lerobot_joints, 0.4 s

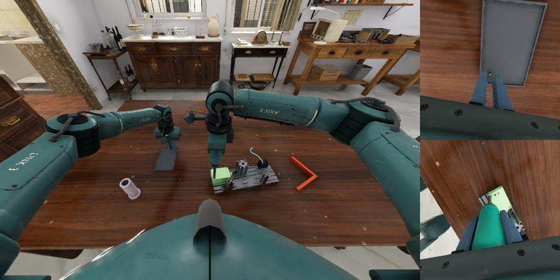R joints 84 20 -84 103 -95 94 -3, 407 -20 215, 0 2 -100, 100 -9 0, 36. L joints 79 18 -108 45 -82 67 -161, 600 198 43, 0 0 -100, 14 99 0, 12. Torso joints 415. Base. Head 0 45. Camera 111 0 585, 71 0 -71, 0 -100 0
{"right_j1.pos": 83.6, "right_j2.pos": 20.2, "right_j3.pos": -84.0, "right_j4.pos": 102.7, "right_j5.pos": -94.7, "right_j6.pos": 93.9, "right_j7.pos": -2.6, "right_grip.pos": 33, "left_j1.pos": 78.7, "left_j2.pos": 18.0, "left_j3.pos": -107.9, "left_j4.pos": 44.7, "left_j5.pos": -82.0, "left_j6.pos": 67.5, "left_j7.pos": -161.1, "left_grip.pos": 11, "t1.pos": 414.6, "forward.pos": 0.0, "left.pos": 0.0, "turn_left.pos": 0.0, "pan.pos": 0.0, "tilt.pos": 45.1}

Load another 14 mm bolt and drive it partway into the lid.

{"right_j1.pos": 83.4, "right_j2.pos": 20.2, "right_j3.pos": -84.2, "right_j4.pos": 102.9, "right_j5.pos": -94.9, "right_j6.pos": 93.8, "right_j7.pos": -2.5, "right_grip.pos": 0, "left_j1.pos": 78.7, "left_j2.pos": 18.0, "left_j3.pos": -108.0, "left_j4.pos": 44.8, "left_j5.pos": -82.0, "left_j6.pos": 67.5, "left_j7.pos": -161.1, "left_grip.pos": 11, "t1.pos": 414.8, "forward.pos": 0.0, "left.pos": 0.0, "turn_left.pos": 0.0, "pan.pos": 0.0, "tilt.pos": 45.1}
